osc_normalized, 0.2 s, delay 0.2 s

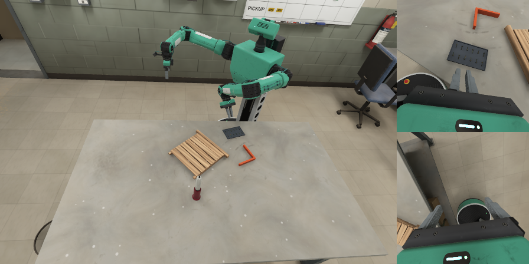R 558 -442 252, -1 0 -100, -69 -73 0, 106. L 381 96 81, 20 66 -73, 96 -28 0, 13. Base. Camera 1427 716 1127, -51 -46 -73, -72 69 8

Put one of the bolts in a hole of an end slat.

[0.000, 0.000, 0.000, 0.000, 0.000, 0.000, -0.93, 0.052, 0.132, -0.094, 0.089, -0.039, -0.091, 0.76, 0.000, 0.000, 0.000]
